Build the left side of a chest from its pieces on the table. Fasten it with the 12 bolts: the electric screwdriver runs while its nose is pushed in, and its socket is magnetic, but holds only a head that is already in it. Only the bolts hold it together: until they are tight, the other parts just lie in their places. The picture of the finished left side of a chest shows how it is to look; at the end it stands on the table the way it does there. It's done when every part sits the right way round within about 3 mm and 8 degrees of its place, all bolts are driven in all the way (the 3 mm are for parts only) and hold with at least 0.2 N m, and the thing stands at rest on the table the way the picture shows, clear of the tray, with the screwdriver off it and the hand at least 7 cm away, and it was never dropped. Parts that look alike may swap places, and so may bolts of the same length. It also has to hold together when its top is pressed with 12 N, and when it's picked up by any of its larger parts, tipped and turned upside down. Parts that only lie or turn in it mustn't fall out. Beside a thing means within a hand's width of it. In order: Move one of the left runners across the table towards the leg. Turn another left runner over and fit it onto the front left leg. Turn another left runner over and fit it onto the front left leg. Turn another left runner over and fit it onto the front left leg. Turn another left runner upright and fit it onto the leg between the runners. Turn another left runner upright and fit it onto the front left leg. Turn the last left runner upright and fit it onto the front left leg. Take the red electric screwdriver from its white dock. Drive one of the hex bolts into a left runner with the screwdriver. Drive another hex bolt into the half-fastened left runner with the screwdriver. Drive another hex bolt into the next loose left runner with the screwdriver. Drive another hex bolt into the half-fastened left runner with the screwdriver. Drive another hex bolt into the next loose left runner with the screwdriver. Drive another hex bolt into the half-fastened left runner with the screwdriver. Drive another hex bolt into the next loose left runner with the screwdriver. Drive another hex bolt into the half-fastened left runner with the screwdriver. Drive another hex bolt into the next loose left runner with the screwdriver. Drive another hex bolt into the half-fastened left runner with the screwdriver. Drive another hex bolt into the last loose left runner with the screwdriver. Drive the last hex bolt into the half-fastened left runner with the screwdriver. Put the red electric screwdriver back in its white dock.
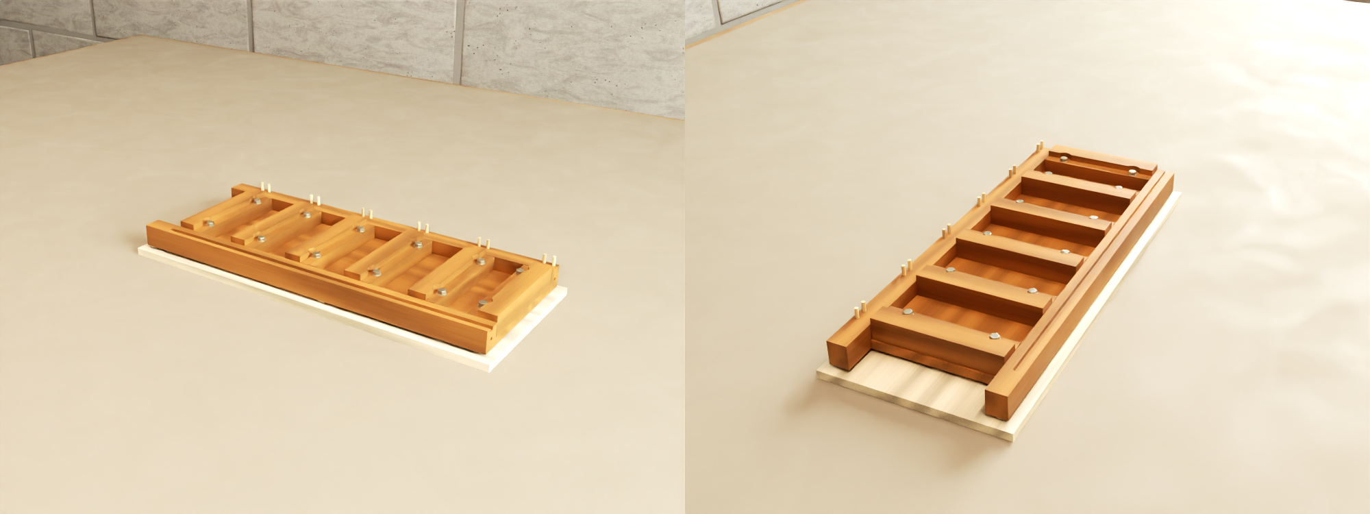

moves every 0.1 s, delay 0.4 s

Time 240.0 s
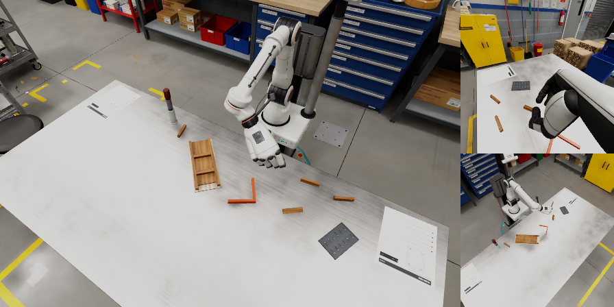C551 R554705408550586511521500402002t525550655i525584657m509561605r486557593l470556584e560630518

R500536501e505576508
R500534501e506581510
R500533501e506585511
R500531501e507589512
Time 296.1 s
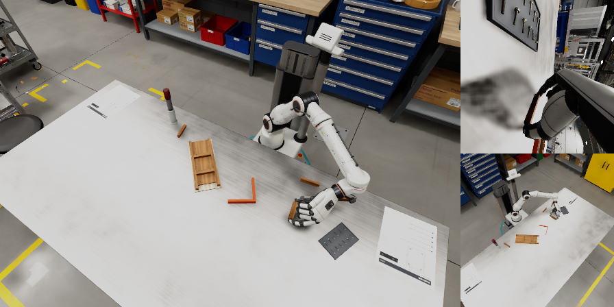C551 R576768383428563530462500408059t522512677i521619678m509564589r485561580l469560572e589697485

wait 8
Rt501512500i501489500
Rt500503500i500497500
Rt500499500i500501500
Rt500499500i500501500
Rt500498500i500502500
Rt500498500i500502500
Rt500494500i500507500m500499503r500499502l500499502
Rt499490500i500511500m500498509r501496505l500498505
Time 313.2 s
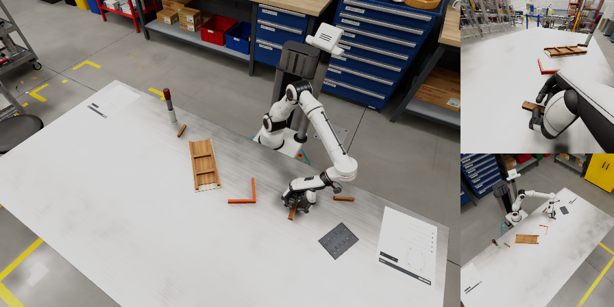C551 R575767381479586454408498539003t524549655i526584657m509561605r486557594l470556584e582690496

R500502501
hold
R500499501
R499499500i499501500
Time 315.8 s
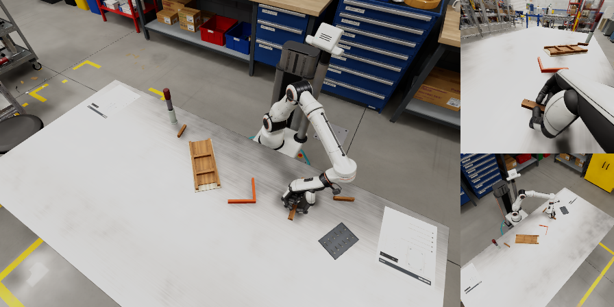C551 R575770382479587454408498539000t524552655i526581657m509561605r486557594l470556584e582690496

R500499501m500500495r500500496l501501496
Rm500500495r500500496l501501496
Rm500500496r500500496
Rm500500496r499500496l500501497
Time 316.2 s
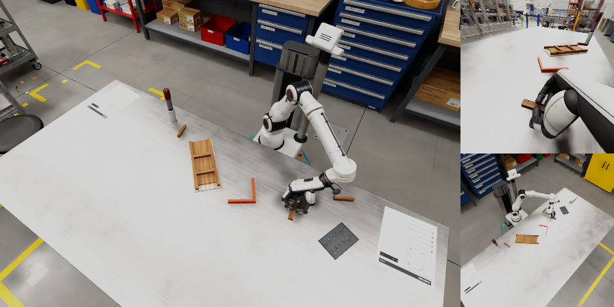C551 R575770382479587455408498539000t524551654i526581657m509562602r486557592l470556582e582690496

Rm500500496r499501496l500501497
Rm500501496
Rr500501497l500501498
Rm500501498r500502498
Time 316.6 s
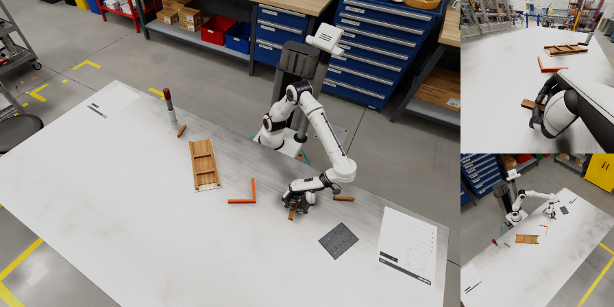C551 R575770382479587454408498539000t524551654i526581657m509562596r486557586l470557577e582690496

hold
Rr500502499
hold
hold
hold
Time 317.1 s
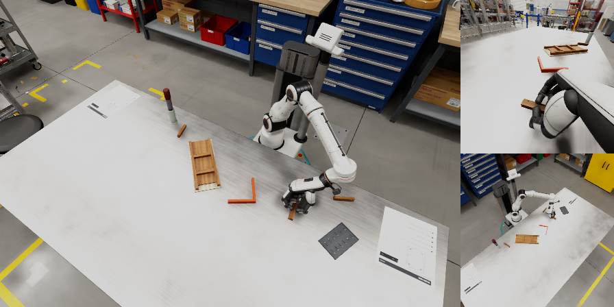C551 R575770382479587454408498539000t524551654i526581657m509563592r486559582l469559574e582690496

hold
hold
hold
hold
hold
Ri500496499
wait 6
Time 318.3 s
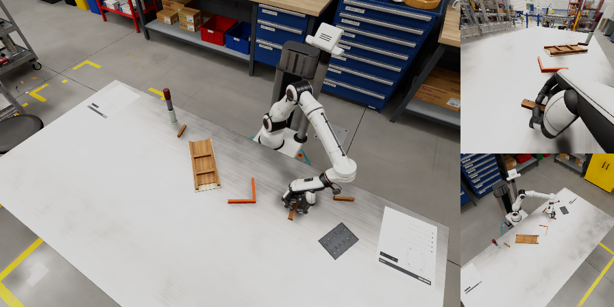C551 R575770382479587454408498539000t524551654i526580657m509563591r486560582l469559574e582690496

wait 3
R499496501
R499488502
R495479503500501500500
R489475507500503500500
R482477512500504500500
R477483516500505500500
R471489519500506500500
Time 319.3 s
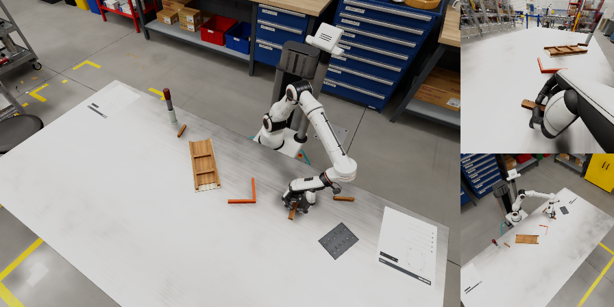C551 R575768382479587454408498539000t524551655i526580657m509563591r486560582l469559574e582689497

R465493523500507500500
R461495527500508500500
R458497530501509500500i501496498
R457498531501510500500
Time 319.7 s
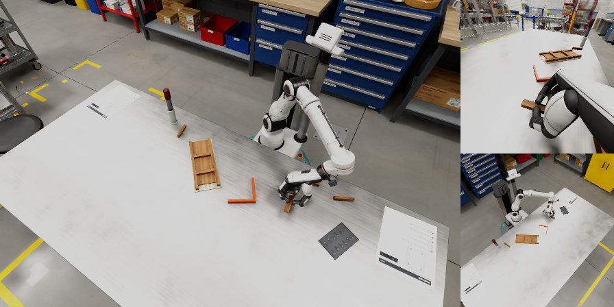C551 R568758387477587456410499544000t524551655i526580657m509563591r486560582l469559574e578687502

R457499531501511500500
R458499531501510500500
R458499531501510500500
R458497532501511500500
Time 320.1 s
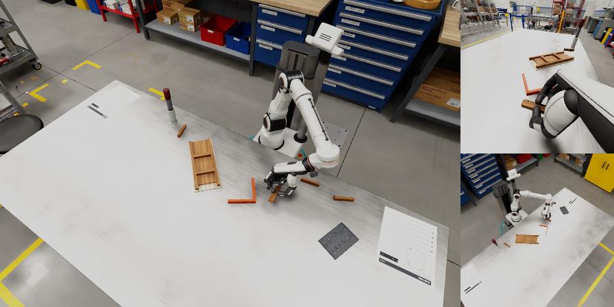C551 R551756398473587458416500554000t524551655i526580657m509563591r486560582l469559574e573684511

R459497531501511501500
R458497532501511501500
R458498533501510500500
R459498533501510500500
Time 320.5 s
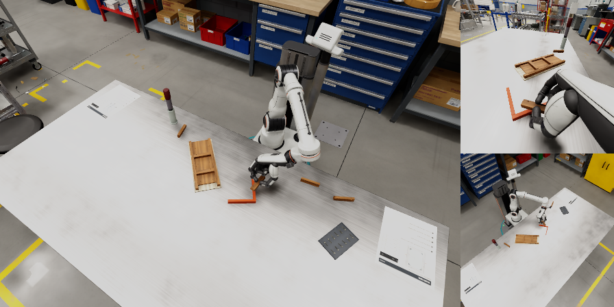C551 R533756412469587463424501565000t524551655i526580657m509563591r486560582l469559574e569682520

R460498533501511501500
R460498533501512501500
R459498533501511501500
R459498533501511501500
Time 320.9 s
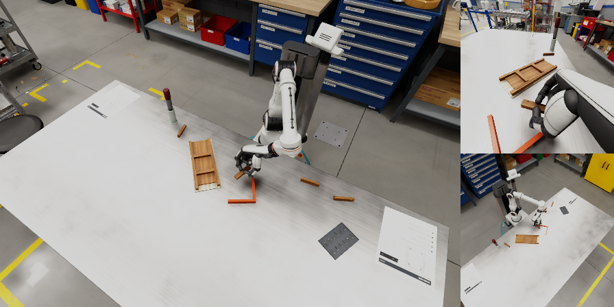C551 R514755426464588468434501576000t524551655i526580657m509563591r486560582l469559574e567681528

R459498534501511501500
R459498534501512500500
R459497534502512500500
R462497533502511501500
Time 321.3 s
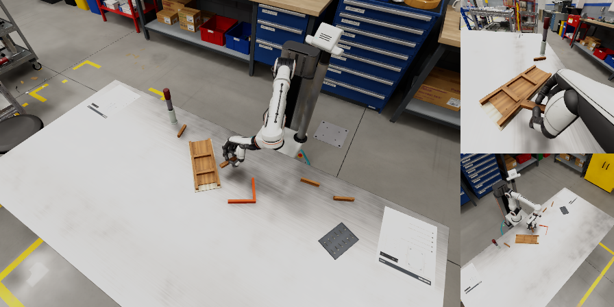C551 R496754441460588474447501585000t524551655i526580657m509563591r486560582l469559574e568681533

R465498532501511501500
R469500528501510501500
R473502522501509501500
R479506515501506501500
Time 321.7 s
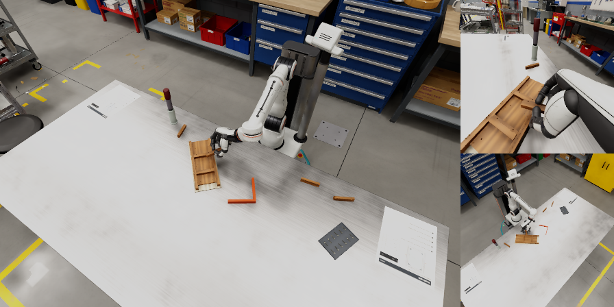C551 R479754457458589482461501592000t524551655i526580657m509563591r486560582l469559574e568681533

R488511509501504501500
R494513505
R498511502
R499506500
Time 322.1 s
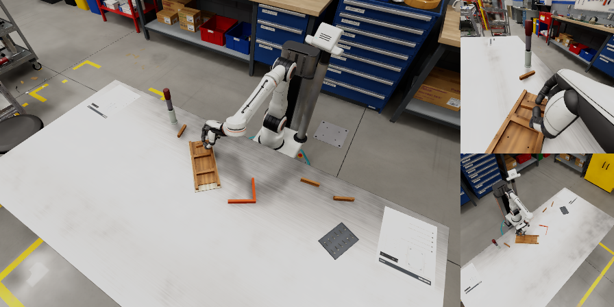C551 R465754470456589488475500597000t524551655i526580657m509563591r486560582l469559574e567681530

hold
hold
hold
hold
